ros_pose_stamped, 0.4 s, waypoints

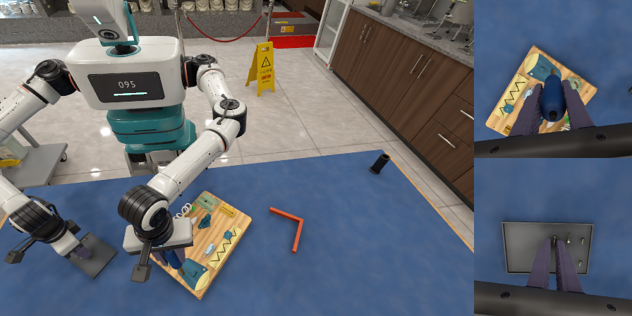R 484 -211 20, 0 0 -100, -69 -73 1, 10. L 599 117 187, 0 0 -100, 1 -100 0, 32. Base. Camera 801 238 768, -67 12 -73, 15 99 2
right_pose: {position: {x: 0.4842, y: -0.2107, z: 0.0203}, orientation: {x: 0.929, y: -0.370, z: -0.001, w: 0.002}}
right_gripper: {position: 0.0098}
left_pose: {position: {x: 0.5995, y: 0.1174, z: 0.1871}, orientation: {x: 1.000, y: 0.007, z: -0.001, w: 0.000}}
left_gripper: {position: 0.0320}
base: {forward: 0.0000, left: 0.0000, turn_left: 0.000}

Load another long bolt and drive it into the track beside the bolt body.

right_pose: {position: {x: 0.4836, y: -0.2113, z: 0.0150}, orientation: {x: 0.929, y: -0.369, z: 0.000, w: 0.002}}
right_gripper: {position: 0.0068}
left_pose: {position: {x: 0.6000, y: 0.1175, z: 0.1841}, orientation: {x: 1.000, y: 0.007, z: -0.001, w: 0.001}}
left_gripper: {position: 0.0226}
base: {forward: -0.0001, left: 0.0000, turn_left: 0.000}
